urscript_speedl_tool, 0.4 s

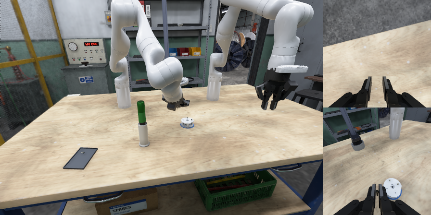R 69 284 676, 20 64 74, 93 12 -35, 6. L 433 244 567, 0 100 0, -100 0 8, 24. Camera 415, -1 40 92, 100 2 0

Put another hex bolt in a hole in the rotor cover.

speedl(in_tool([-0.033, 0.066, 0.124, 0.01, 0.18, -0.30]), a=5) # right
rq_move(240) # right
speedl(in_tool([0.000, 0.000, 0.000, 0.00, 0.00, 0.00]), a=5) # left
rq_move(183) # left
